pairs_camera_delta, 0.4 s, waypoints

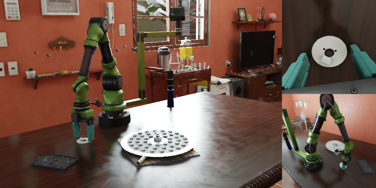R -253 186 1276, 3 98 21, 80 10 -59, 79. Camera 1228, -3 -98 -21

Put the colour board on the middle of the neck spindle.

position x=+1 y=+11 z=+1 rotation rx=-0.1 ry=+0.0 rz=+0.0
